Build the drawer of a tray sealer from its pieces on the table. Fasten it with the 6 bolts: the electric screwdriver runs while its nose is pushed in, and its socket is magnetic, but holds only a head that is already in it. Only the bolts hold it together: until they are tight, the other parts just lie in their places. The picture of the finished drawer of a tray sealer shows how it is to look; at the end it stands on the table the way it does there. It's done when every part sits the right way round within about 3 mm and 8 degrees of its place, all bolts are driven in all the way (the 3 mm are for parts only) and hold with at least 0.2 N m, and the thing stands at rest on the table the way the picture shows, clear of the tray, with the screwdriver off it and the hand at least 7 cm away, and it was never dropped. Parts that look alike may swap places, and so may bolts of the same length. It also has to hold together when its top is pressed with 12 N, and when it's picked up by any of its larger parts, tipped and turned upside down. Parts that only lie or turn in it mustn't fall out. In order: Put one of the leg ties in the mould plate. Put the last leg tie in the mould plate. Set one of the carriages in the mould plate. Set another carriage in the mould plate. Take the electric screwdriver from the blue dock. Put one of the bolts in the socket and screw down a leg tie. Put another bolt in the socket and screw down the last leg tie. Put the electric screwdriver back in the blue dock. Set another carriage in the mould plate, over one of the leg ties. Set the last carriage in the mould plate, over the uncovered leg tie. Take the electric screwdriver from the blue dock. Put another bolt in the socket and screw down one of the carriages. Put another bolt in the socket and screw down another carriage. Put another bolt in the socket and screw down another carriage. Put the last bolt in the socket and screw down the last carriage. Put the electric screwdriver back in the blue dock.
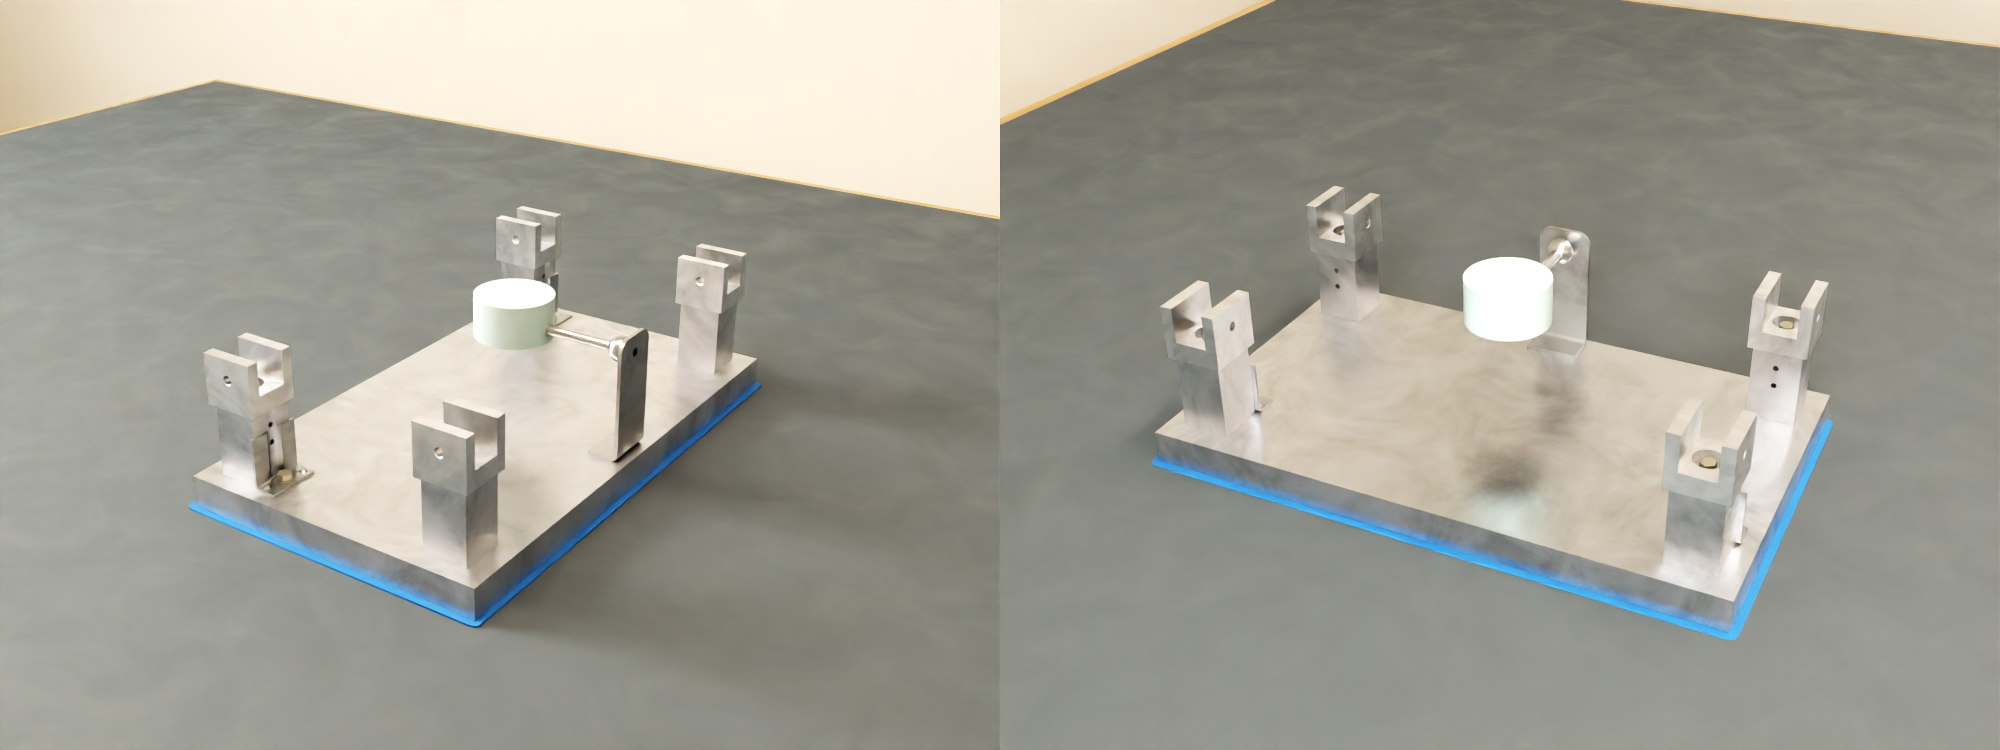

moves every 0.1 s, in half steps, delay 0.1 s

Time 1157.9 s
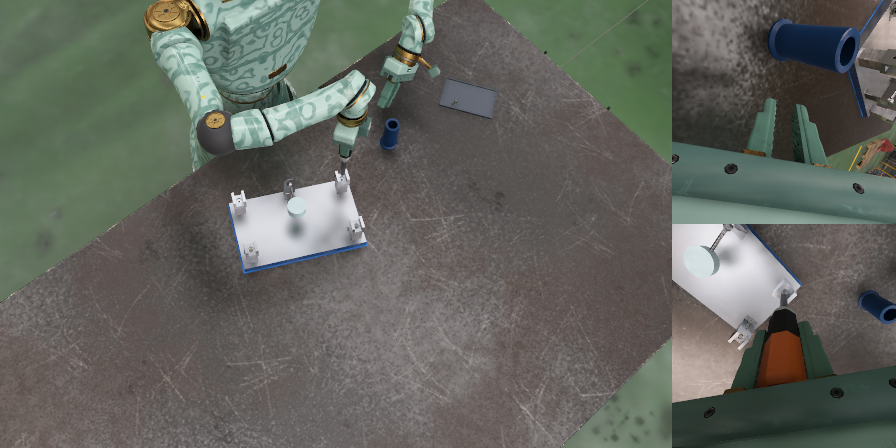C566 R522897477501600499528500596030e454849456 L552941535468578447451438439018e574895638

L591518535552432513500
L596518535550428509500
L601516533547428506500
L604514528544426501500
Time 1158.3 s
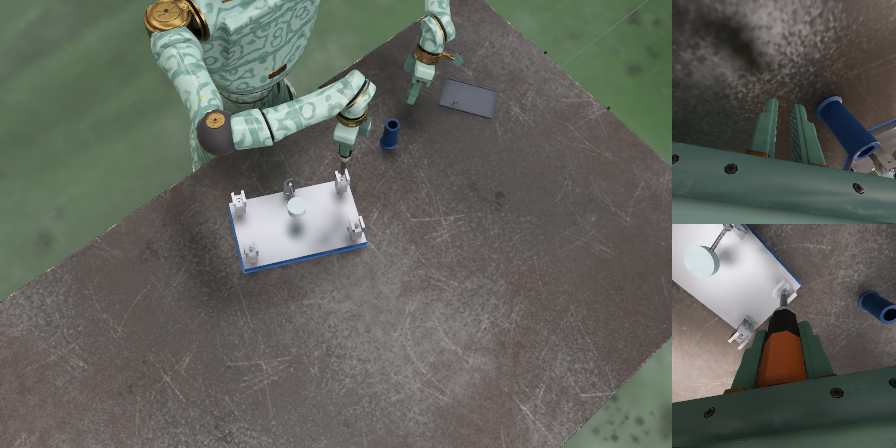C566 R522897477501600499528500596030e454849456 L571945543480592467496465406015e577892635

L604514523542424497500
L597514519538428493500
L585512514531438492500
L566508509523452491500
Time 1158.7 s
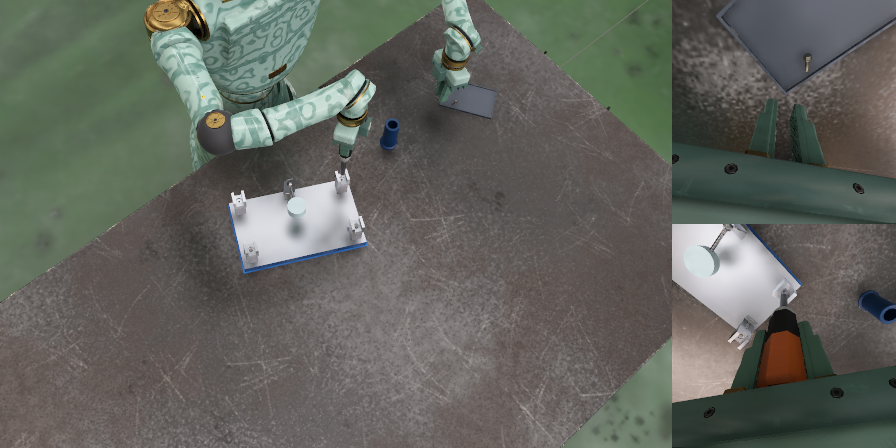C566 R523897477501600499528500596030e454849456 L593948549493599489547493412015e581891626

L544504506516468493500e513486472
L526502504510482495500
hold
hold
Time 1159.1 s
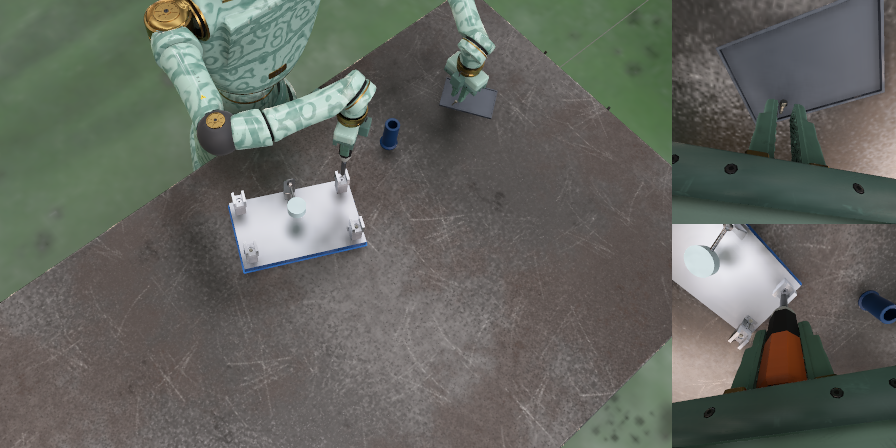C566 R523897477501600499528500596030e454849456 L603949551498600500568501427015e584889620

hold
hold
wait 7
R502498501
R502502501
